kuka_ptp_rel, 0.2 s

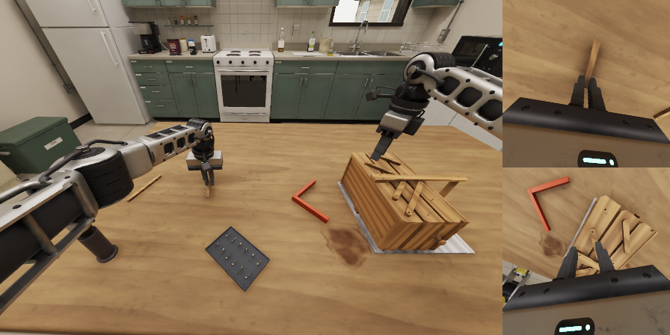R joints 87 44 -72 62 -97 102 -27, 554 -345 200, 0 4 -100, 69 -72 -3, 33. L joints 77 10 -87 32 -98 80 -153, 609 165 29, 0 0 -100, -8 100 0, 9. Torso joints 359. Base. Camera 126 2 484, 78 2 -62, 2 -100 0

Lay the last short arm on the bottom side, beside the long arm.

R: PTP_REL {A1 -1.80, A2 1.35, A3 2.49, A4 6.33, A5 3.99, A6 -0.48, A7 9.99}
L: PTP_REL {A1 1.45, A2 4.43, A3 1.15, A4 9.08, A5 1.00, A6 2.18, A7 11.29}
L: GRIP(0.0)
